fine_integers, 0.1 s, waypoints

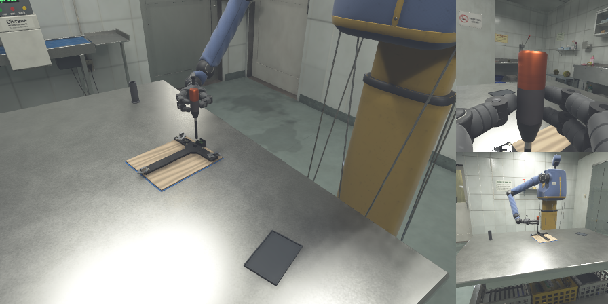R 551 -446 187, 47 88 4, 88 -47 -1, 29, tips 0 -29 176, 15 23 178, -15 23 178. Base. Camera 1064 524 669, -48 -69 -54, -82 57 0
55145,-44585,18718,-15208,-9068,-15844,2906,0,-2853,17561,1517,2295,17765,-1517,2310,17756,0,0,0

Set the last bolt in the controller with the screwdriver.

55160,-44564,18801,-15168,-9211,-15814,1478,0,-1030,16930,1517,806,17265,-1517,735,17181,-1,-3,1
